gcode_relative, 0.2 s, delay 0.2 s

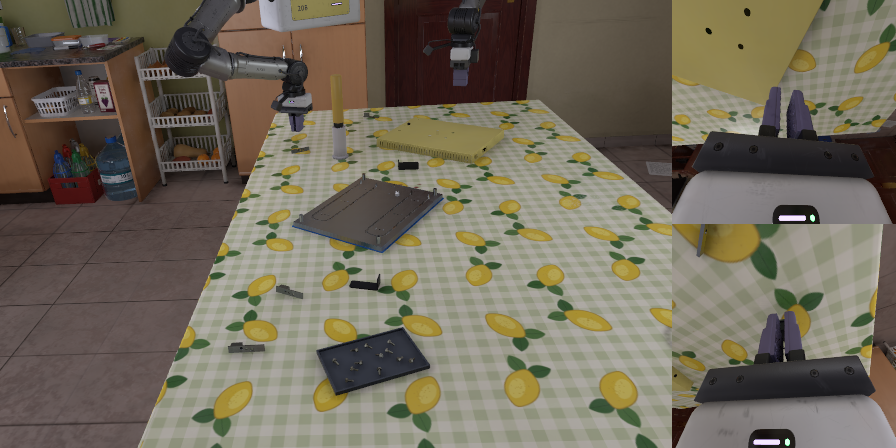R 241 -183 48, 0 0 -100, -71 -70 0, 7. L 480 268 163, 0 0 -100, -68 73 0, 12. Base. Camera 1793 -809 571, -80 38 -47, 46 89 -6

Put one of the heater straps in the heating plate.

T1 G91 G1 X41.1 Y-11.0 Z5.8 A0.0 B-0.4 C-15.5 S0.4
